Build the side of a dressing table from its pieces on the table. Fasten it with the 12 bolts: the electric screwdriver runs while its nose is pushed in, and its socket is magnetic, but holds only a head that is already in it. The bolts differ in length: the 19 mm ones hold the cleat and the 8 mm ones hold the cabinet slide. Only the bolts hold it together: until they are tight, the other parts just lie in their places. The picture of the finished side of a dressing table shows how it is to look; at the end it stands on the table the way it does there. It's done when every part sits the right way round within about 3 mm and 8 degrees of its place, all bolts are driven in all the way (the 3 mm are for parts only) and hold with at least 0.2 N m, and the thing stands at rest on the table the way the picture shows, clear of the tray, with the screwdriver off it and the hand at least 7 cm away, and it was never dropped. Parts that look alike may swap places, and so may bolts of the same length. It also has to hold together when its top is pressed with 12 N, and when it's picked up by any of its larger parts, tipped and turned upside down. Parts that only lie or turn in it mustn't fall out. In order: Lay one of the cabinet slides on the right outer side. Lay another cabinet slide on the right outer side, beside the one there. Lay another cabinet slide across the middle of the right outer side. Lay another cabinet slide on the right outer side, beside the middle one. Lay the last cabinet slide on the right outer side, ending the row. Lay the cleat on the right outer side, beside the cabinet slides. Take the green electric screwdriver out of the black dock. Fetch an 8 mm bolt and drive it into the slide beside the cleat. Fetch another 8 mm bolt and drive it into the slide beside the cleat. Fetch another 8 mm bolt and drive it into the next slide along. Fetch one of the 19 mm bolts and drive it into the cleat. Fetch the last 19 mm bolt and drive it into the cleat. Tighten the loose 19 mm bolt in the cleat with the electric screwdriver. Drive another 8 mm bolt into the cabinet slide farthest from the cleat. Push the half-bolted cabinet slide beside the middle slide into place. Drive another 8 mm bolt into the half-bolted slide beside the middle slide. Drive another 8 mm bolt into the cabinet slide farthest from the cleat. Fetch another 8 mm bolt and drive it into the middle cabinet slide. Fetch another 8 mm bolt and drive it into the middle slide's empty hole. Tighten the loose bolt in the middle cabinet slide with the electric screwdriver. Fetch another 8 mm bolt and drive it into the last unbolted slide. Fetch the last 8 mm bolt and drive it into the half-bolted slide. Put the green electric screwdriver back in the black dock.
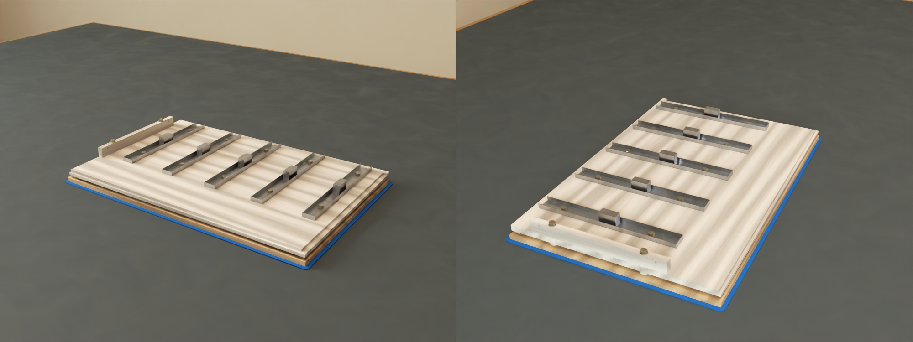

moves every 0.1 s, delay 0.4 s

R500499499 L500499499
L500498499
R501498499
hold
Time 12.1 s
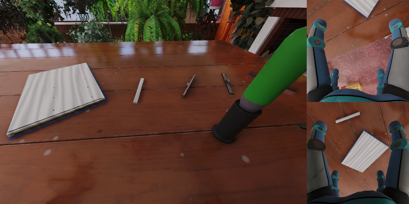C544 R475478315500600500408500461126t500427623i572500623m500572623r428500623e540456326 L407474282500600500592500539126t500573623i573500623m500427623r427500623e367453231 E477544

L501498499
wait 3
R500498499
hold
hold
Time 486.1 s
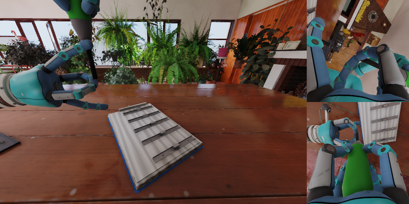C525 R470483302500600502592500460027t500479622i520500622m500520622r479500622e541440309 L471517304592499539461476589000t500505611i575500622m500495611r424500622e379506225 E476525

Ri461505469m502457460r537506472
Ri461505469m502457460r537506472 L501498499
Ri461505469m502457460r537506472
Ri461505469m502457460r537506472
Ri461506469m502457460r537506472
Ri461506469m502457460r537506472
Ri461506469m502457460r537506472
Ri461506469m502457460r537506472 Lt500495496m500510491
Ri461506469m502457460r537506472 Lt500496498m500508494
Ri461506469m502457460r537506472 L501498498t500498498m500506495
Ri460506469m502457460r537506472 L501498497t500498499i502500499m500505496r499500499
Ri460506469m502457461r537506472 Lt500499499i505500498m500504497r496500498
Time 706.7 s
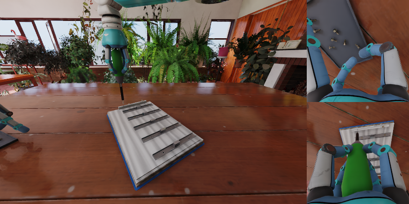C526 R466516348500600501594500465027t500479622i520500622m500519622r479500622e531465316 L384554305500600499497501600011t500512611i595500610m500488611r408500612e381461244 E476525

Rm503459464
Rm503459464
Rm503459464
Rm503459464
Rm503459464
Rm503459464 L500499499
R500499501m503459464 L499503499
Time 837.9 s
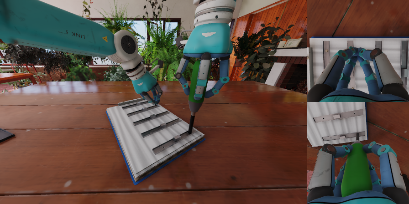C525 R523520306500600501594500466026t500480622i520500622m500519622r479500622e594459321 L499542341544585528589463473000t500505622i504500623m500495624r496500624e433484270 E476525

Ri460495466m503462470r539495468
Ri460495466m503462470r539495468
Ri460495467m503462471r539495468
Ri460495467m503462471r539495468
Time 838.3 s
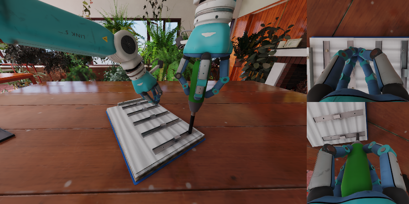C525 R523520306500600501594500466026t500480622i520500622m500519622r479500622e594459321 L499542341544585528589463473000t500505622i504500623m500495624r496500624e433484270 E476525

Ri460495467m503462471r539495468
Ri460495466m503462470r539495468
Ri460495466m503462470r539495468
Ri460495467m503462471r539495468
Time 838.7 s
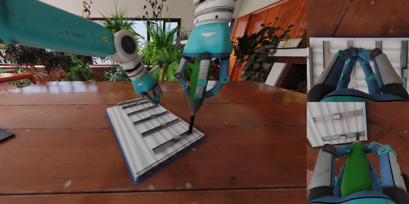C525 R523520306500600501594500466026t500480622i520500622m500519622r479500622e594459321 L499542341544585528589463473000t500505622i504500623m500495624r496500624e433484270 E476525

Ri460495467m503462471r539495468
Ri460495467m503462471r539495468
Ri460495467m503462471r539495468
Ri460495467m503462471r539495468
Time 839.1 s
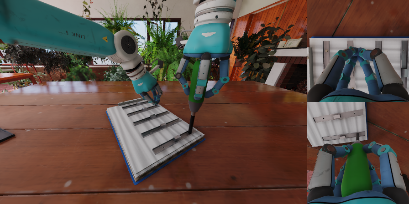C525 R523520306500600501594500466026t500480622i520500622m500519622r479500622e594459321 L499542341544585528589463473000t500505622i504500623m500495624r496500624e433484270 E476525

Ri460495467m503462471r539495468
Ri460495467m503462471r539495468
Ri460495467m503462471r539495468
Ri460495467m503462471r539495468
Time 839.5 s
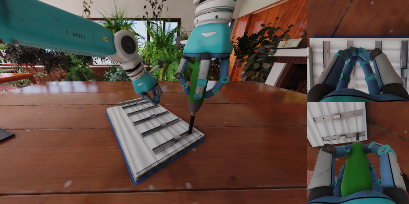C525 R523520306500600501594500466026t500480622i520500622m500519622r479500622e594459321 L499542341544585528589463473000t500505622i504500623m500495624r496500624e433484270 E476525

Ri460495467m503462471r539495468
Ri460495467m503462471r539495468
Ri460495467m503462471r539495468
Ri460495467m503462471r539495468
Ri460495467m503462471r539495468
Ri460495467m503462471r539495468
Ri460495467m503462471r539495468
Ri460495467m503462471r539495468
Ri460495467m503462471r539495468
Ri460495467m503462471r539495468
Ri460495467m503462471r539495468
Ri460495467m503462471r539495468
Ri460495467m503462471r539495468
Ri460495467m503462471r539495468
Ri460495467m503462471r539495468
Ri460495467m503462471r539495468
Ri460495467m503462471r539495468
Ri460495467m503462471r539495468
Ri460495467m503462471r539495468
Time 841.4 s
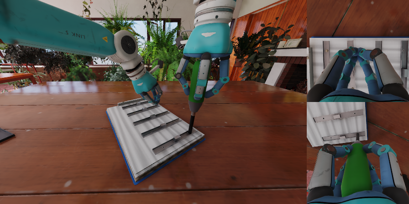C525 R523520306500600501594500466026t500480622i520500622m500519622r479500622e594459321 L499542341544585528589463473000t500505622i504500623m500495624r496500624e433484270 E476525

Ri460495467m503462471r539495468
Ri460495467m503462471r539495468
Ri460495467m503462471r539495468
Ri460495466m503462470r539495468
Ri460495466m503462470r539495468
Ri460495467m503462471r539495468
Ri460495467m503462471r539495468
Ri460495467m503462471r539495468
Ri460495466m503462470r539495468
Ri460495466m503462470r539495468
Ri460495467m503462471r539495468
Ri460495467m503462471r539495468
Ri460495467m503462471r539495468
Ri460495466m503462470r539495468
Ri460495466m503462470r539495468
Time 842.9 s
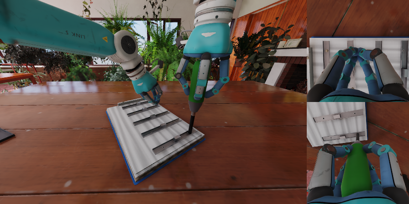C525 R523520306500600501594500466026t500480622i520500622m500519622r479500622e594459321 L499542341544585528589463473000t500505622i504500623m500495624r496500624e433484270 E476525

Ri460495467m503462471r539495468
Ri460495467m503462471r539495468
Ri460495467m503462471r539495468
Ri460495466m503462470r539495468
Ri460495466m503462470r539495468
Ri460495467m503462471r539495468
Ri460495467m503462471r539495468
Ri460495467m503462471r539495468
Rt501531478i460495466m503462470r539495468
Ri460495466m503462470r539495468
Ri460495467m503462471r539495468
Ri460495467m503462471r539495468
Rt501531479i460495467m503462471r539495468 L499498502
Ri460495467m503462471r539495468 L494499509501500499500
Ri460495467m503462471r539495468 L490500515
Ri460495467m503462471r539495468 L488503516501500499500
Ri460495466m503462470r539495468 L491506513
Ri460495466m503462470r539495468 L495507507
Ri460495467m503462471r539495468 L499508502501500500500
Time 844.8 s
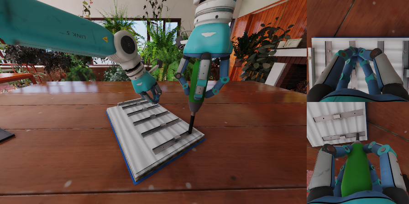C525 R523520306500600501594500466026t500480622i520500622m500519622r479500622e594459321 L498543343545585529589462473000t500505622i504500623m500495624r496500624e433484270 E476525

Ri460495467m503462471r539495468 L500507499
Ri460495467m503462471r539495468 L500505499
Ri460495466m503462470r539495468
Ri460495466m503462470r539495468
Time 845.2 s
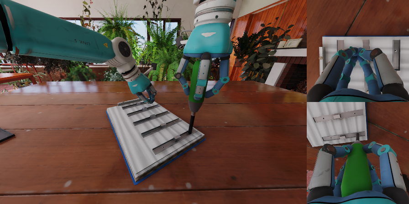C525 R523520306500600501594500466026t500480622i520500622m500519622r479500622e594459321 L494545349546584529588462472000t500505622i504500623m500495624r496500624e439487269 E476525

Ri460495467m503462471r539495468
Ri460495467m503462470r539495468
Ri460495467m503462470r539495468
Ri460495466m503462470r539495468
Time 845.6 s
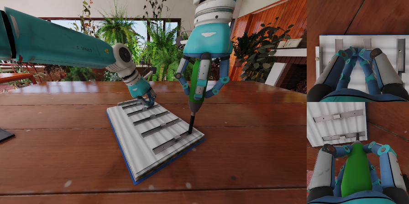C525 R523520306500600501594500466026t500480622i520500622m500519622r479500622e594459321 L494548349546584530588462472000t500505622i504500623m500495624r496500624e439489269 E476525

Ri460495467m503462471r539495468
Ri460495467m503462470r539495468
Ri460495467m503462470r539495468
Ri460495466m503462470r539495468
Ri460495466m503462470r539495468
Ri460495467m503462470r539495468
Ri460495467m503462470r539495468
Ri460495467m503462470r539495468
Ri460495466m503462470r539495468
Ri460495466m503462470r539495468
Ri460495467m503462470r539495468
Ri460495467m503462470r539495468
Ri460495467m503462470r539495468
Ri460495466m503462470r539495468
Ri460495466m503462470r539495468
Ri460495467m503462470r539495468
Ri460495467m503462470r539495468
Ri460495467m503462470r539495468
Ri460495467m503462471r539495468
Ri460495467m503462471r539495468
Rt501531478i460495467m503462471r539495468
Ri460495467m503462471r539495468
Ri460495466m503462470r539495468
Ri460495467m503462471r539495468
Ri460495467m503462470r539495468
Ri460495467m503462470r539495468
Ri460495467m503462471r539495468
Ri460495467m503462471r539495468
Ri460495467m503462471r539495468
Ri460495467m503462471r539495468
Ri460495467m503462471r539495468
Ri460495467m503462471r539495468
Ri460495467m503462470r539495468
Ri460495467m503462470r539495468
Ri460495467m503462471r539495468
Ri460495467m503462471r539495468
Ri460495467m503462470r539495468
Ri460495467m503462470r539495468
Ri460495467m503462470r539495468
Ri460495467m503462471r539495468
Ri460495467m503462471r539495468
Ri460495467m503462470r539495468
Ri460495467m503462470r539495468
Ri460495467m503462470r539495468
Ri460495467m503462470r539495468
Ri460495467m503462470r539495468
Ri460495467m503462470r539495468 L501499498
Ri460495467m503462470r539495468 L502499497
Ri460495467m503462470r539495468
Ri460495467m503462470r539495468 L501499498
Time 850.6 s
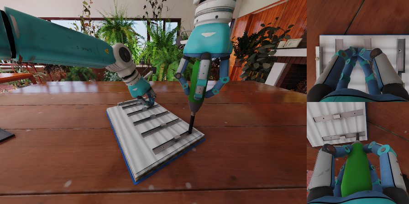C525 R523520306500600501594500466026t500480622i520500622m500519622r479500622e594459321 L494548349546584530588462472000t500505622i504500623m500495624r496500624e439489269 E476525

Ri460495467m503462470r539495468 L501499498
Ri460495467m503462471r539495468
Ri460495467m503462470r539495468
Ri460495467m503462470r539495468
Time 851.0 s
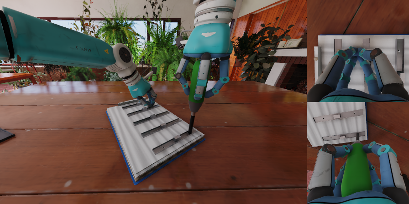C525 R523520306500600501594500466026t500480622i520500622m500519622r479500622e594459321 L495548348546584530588462472000t500505622i504500623m500495624r496500624e438489269 E476525

Ri460495467m503462470r539495468
Ri460495467m503462470r539495468
Ri460495467m503462470r539495468
Ri460495467m503462470r539495468
Ri460495467m503462470r539495468
Ri460495467m503462470r539495468
Ri460495467m503462470r539495468
Ri460495467m503462470r539495468 L502499498
Ri460495467m503462470r539495468
Ri460495467m503462470r539495468
Ri460495467m503462470r539495468
Ri460495467m503462470r539495468
Ri460495467m503462470r539495468
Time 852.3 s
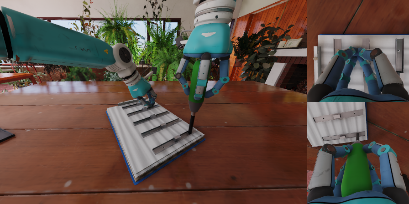C525 R523520306500600501594500466026t500480622i520500622m500519622r479500622e594459321 L495548348546584530588462472000t500505622i504500623m500495624r496500624e438489269 E476525

Ri460495467m503462470r539495468
Ri460495467m503462470r539495468
Ri460495467m503462470r539495468
Ri460495467m503462470r539495468
Ri460495467m503462470r539495468
Ri460495467m503462470r539495468 L502499497
Ri460495467m503462470r539495468
Ri460495467m503462471r539495468
Ri460495467m503462471r539495468
Ri460495467m503462471r539495468
Ri460495467m503462470r539495468
Ri460495467m503462471r539495468
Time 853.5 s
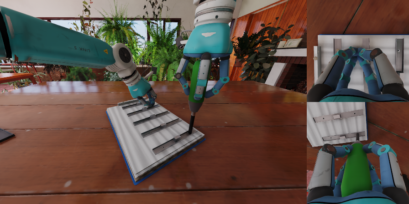C525 R523520306500600501594500466026t500480622i520500622m500519622r479500622e594459321 L495548348545584530588462472000t500505622i504500623m500495624r496500624e437489269 E476525

Ri460495467m503462471r539495468
Ri460495467m503462471r539495468
Ri460495467m503462471r539495468
Ri460495467m503462470r539495468
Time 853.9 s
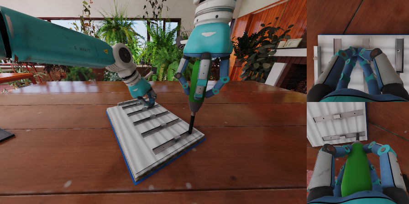C525 R523520306500600501594500466026t500480622i520500622m500519622r479500622e594459321 L495548348545584530588462472000t500505622i504500623m500495624r496500624e437489269 E476525

Ri460495467m503462470r539495468
Ri460495467m503462471r539495468 L503499496
Ri460495467m503462471r539495468
Ri460495467m503462471r539495468
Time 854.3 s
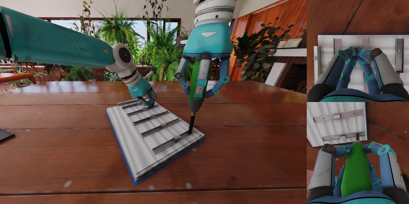C525 R523520306500600501594500466026t500480622i520500622m500519622r479500622e594459321 L495548348545584530588462472000t500505622i504500623m500495624r496500624e437489269 E476525

Ri460495467m503462471r539495468
Ri460495467m503462470r539495468
Ri460495467m503462470r539495468
Ri460495467m503462471r539495468
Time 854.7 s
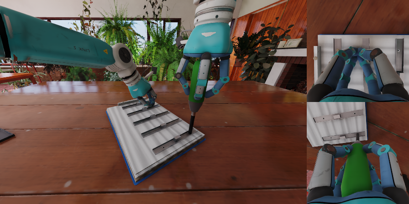C525 R523520306500600501594500466026t500480622i520500622m500519622r479500622e594459321 L495548348545584531588462472000t500505622i504500623m500495624r496500624e437489269 E476525

Ri460495467m503462471r539495468
Ri460495467m503462471r539495468
Ri460495467m503462470r539495468
Ri460495467m503462470r539495468
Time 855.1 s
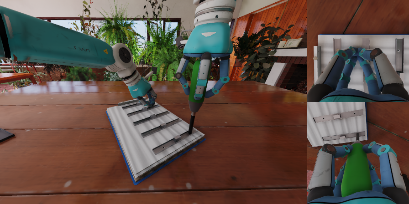C525 R523520306500600501594500466026t500480622i520500622m500519622r479500622e594459321 L495548348545584531588462472000t500505622i504500623m500495624r496500624e437489269 E476525

Ri460495467m503462471r539495468
Ri460495467m503462471r539495468
Ri460495467m503462471r539495468 L503499496
Ri460495467m503462470r539495468
Ri460495467m503462470r539495468
Ri460495467m503462471r539495468
Ri460495467m503462471r539495468
Ri460495467m503462470r539495468
Ri460495467m503462470r539495468
Ri460495467m503462470r539495468
Ri460495467m503462471r539495468
Ri460495467m503462471r539495468
Ri460495467m503462470r539495468
Ri460495467m503462470r539495468 L503498495
Ri460495467m503462470r539495468
Ri460495467m503462470r539495468 L502500497
Ri460495467m503462470r539495468
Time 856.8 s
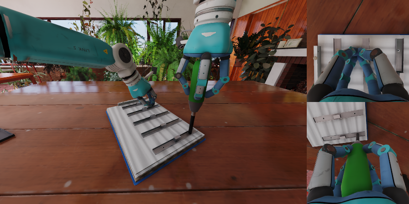C525 R523520306500600501594500466026t500480622i520500622m500519622r479500622e594459321 L495548348545584531588462472000t500505622i504500623m500495624r496500624e437489269 E476525

Ri460495467m503462470r539495468
Ri460495467m503462470r539495468
Ri460495467m503462470r539495468
Ri460495467m503462470r539495468
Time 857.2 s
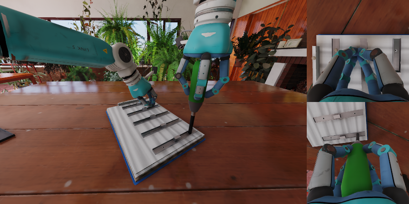C525 R523520306500600501594500466026t500480622i520500622m500519622r479500622e594459321 L495548347546584530588462472000t500506622i504500623m500495624r496500623e436489269 E476525

Ri460495467m503462470r539495468
Ri460495467m503462470r539495468
Ri460495467m503462470r539495468
Ri460495467m503462470r539495468 L502500498
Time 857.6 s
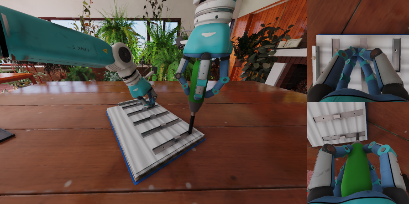C525 R523520306500600501594500466026t500480622i520500622m500519622r479500622e594459321 L495548347546584530588462472000t500506622i504500623m500495624r496500623e436489269 E476525

Ri460495467m503462470r539495468 L502501497
Ri460495467m503462470r539495468
Ri460495467m503462470r539495468
Ri460495467m503462470r539495468
Ri460495467m503462470r539495468
Ri460495467m503462470r539495468
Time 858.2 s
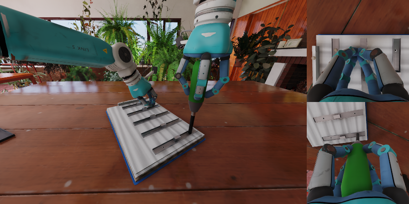C525 R523520306500600501594500466026t500480622i520500622m500519622r479500622e594459321 L495548347546584530588462472000t500506622i504500623m500495624r496500623e436489269 E476525

Ri460495467m503462470r539495468
Ri460495467m503462470r539495468
Ri460495467m503462470r539495468
Ri460495467m503462470r539495468
Ri460495467m503462470r539495468 L503500497
Ri460495467m503462470r539495468
Ri460495467m503462470r539495468 L503501497
Ri460495467m503462470r539495468
Ri460495467m503462470r539495468
Ri460495467m503462470r539495468 Lr540500454
Ri460495467m503462470r539495468
Ri460495467m503462470r539495468
Ri460495467m503462470r539495468
Ri460495467m503462470r539495468
Ri460495467m503462470r539495468
Ri460495467m503462470r539495468
Ri460495467m503462470r539495468 L503501496
Ri460495467m503462470r539495468
Ri460495467m503462470r539495468
Ri460495467m503462471r539495468
Ri460495467m503462470r539495468
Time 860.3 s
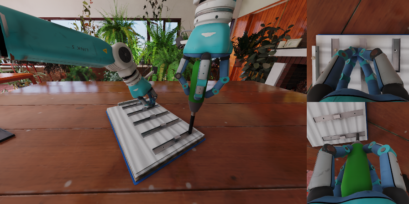C525 R523520306500600501594500466026t500480622i520500622m500519622r479500622e594459321 L495548347546584531588462472000t500506623i504500623m500494624r496500623e436488269 E476525

Ri460495467m503462470r539495468
Ri460495467m503462470r539495468
Ri460495467m503462470r539495468
Ri460495467m503462470r539495468
Ri460495467m503462470r539495468
Ri460495467m503462470r539495468
Ri460495467m503462470r539495468
Ri460495467m503462471r539495468 L504501496
Ri460495467m503462471r539495468
Ri460495467m503462471r539495468
Ri460495467m503462470r539495468
Ri460495467m503462470r539495468
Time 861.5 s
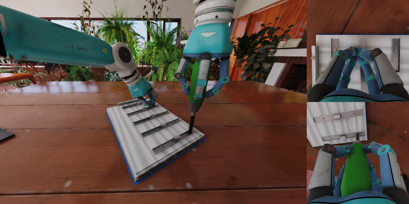C525 R523520306500600501594500466026t500480622i520500622m500519622r479500622e594459321 L495548347546584531588462472000t500506623i504500624m500494624r496500623e435488269 E476525

Ri460495467m503462470r539495468
Ri460495467m503462470r539495468
Ri460495467m503462470r539495468
Ri460495467m503462470r539495468
Ri460495467m503462470r539495468
Ri460495467m503462470r539495468
Ri460495467m503462470r539495468
Ri460495467m503462470r539495468
Ri460495467m503462470r539495468 L502502498
Ri460495467m503462470r539495468
Ri460495468m503462471r539495469
Ri460495468m503462471r539495469 Lm500544452r544500455
Ri460495467m503462470r539495468
Ri460495467m503462470r539495468 Lm500542452r540500454
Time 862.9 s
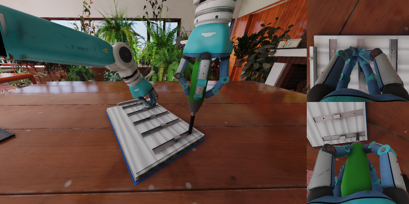C525 R523520306500600501594500466026t500480622i520500622m500519622r479500622e594459321 L496548346546584530588462472000t500506623i504500623m500494624r496500623e435488269 E476525

Ri460495467m503462470r539495468 Lm500543451r540500452
Ri460495467m503462470r539495468
Ri460495467m503462470r539495468 L501502498
Ri460495467m503462470r539495468 Lr540500453
Ri460495467m503462470r539495468 L502502498
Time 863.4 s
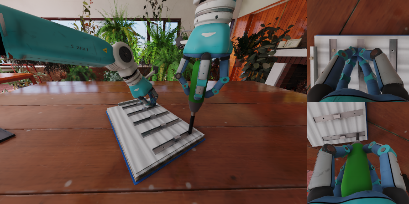C525 R523520306500600501594500466026t500480622i520500622m500519622r479500622e594459321 L496548346546584531588462472000t500506623i505500624m500494625r497500624e435488269 E476525

Ri460495468m503462471r539495469
Ri460495468m503462471r539495469 Lm500545451r543500454
Ri460495467m503462471r539495468 Lr544500454
Ri460495467m503462470r539495468
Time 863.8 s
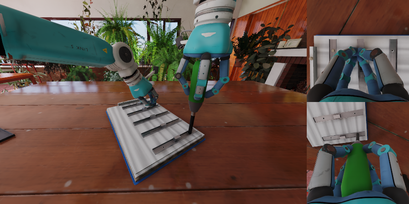C525 R523520306500600501594500466026t500480622i520500622m500519622r479500622e594459321 L496548346546584530588462472000t500506623i505500624m500494625r497500624e435488269 E476525

Ri460495467m503462470r539495468 Lm500543450r540500452
Ri460495468m503462471r539495469 Lr540500451
Ri460495468m503462471r539495469
Ri460495467m503462471r539495468 Lm500545451r545500452
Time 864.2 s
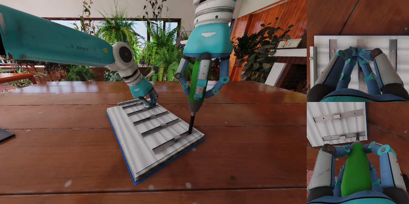C525 R523520306500600501594500466026t500480622i520500622m500519622r479500622e594459321 L496547346546583531588462472000t500506623i505500624m500494625r497500624e435488269 E476525

Ri460495467m503462471r539495469
Ri460495467m503462470r539495468 L502501497
Ri460495467m503462470r539495468 Lr545500451
Ri460495467m503462470r539495468 Lr545500450
Ri460495467m503462470r539495468 L503502497
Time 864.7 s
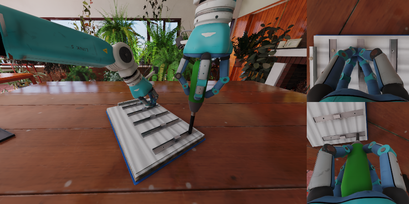C525 R523520306500600501594500466026t500480622i520500622m500519622r479500622e594459321 L496548346546584531588462472000t500505622i504500624m500495625r496500625e435488269 E476525

Ri460495468m503462471r539495469
Ri460495468m503462471r539495469
Ri460495467m503462470r539495468
Ri460495467m503462471r539495469
Ri460495467m503462470r539495468
Ri460495467m503462470r539495468
Ri460495467m503462470r539495468
Ri460495468m503462471r539495469
Ri460495468m503462471r539495469 L503502496
Ri460495467m503462470r539495468
Ri460495467m503462471r539495469
Ri460495467m503462470r539495468
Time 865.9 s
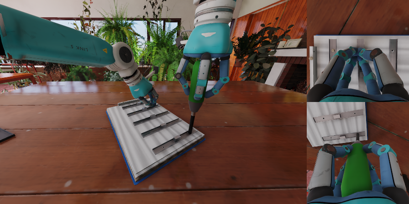C525 R523520306500600501594500466026t500480622i520500622m500519622r479500622e594459321 L496548346545584531588462472000t500505622i504500624m500494625r496500625e435488269 E476525

Ri460495467m503462470r539495468
Ri460495467m503462470r539495468
Ri460495467m503462470r539495468
Ri460495467m503462470r539495468
Ri460495467m503462470r539495468
Ri460495467m503462470r539495468
Ri460495467m503462470r539495468
Ri460495467m503462470r539495468
Ri460495467m503462470r539495468
Ri460495467m503462470r539495468
Ri460495467m503462470r539495468
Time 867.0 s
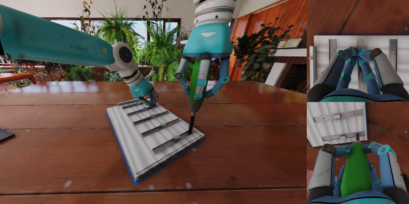C525 R523520306500600501594500466026t500480622i520500622m500519622r479500622e594459321 L496548346545583531588462472000t500505622i504500624m500494625r496500625e435488269 E476525

Ri460495467m503462470r539495468
Ri460495467m503462470r539495468
Ri460495467m503462470r539495468
Ri460495467m503462470r539495468
Ri460495467m503462470r539495468
Ri460495467m503462470r539495468
Ri460495467m503462470r539495468
Ri460495467m503462470r539495468
Ri460495467m503462470r539495468
Ri460495467m503462470r539495468
Ri460495467m503462470r539495468
Ri460495467m503462470r539495468
Ri460495467m503462470r539495468
Ri460495467m503462470r539495468
Ri460495467m503462470r539495468
Ri460495467m503462470r539495468
Ri460495467m503462470r539495468
Ri460495467m503462470r539495468
Ri460495467m503462470r539495468
Ri460495467m503462470r539495468
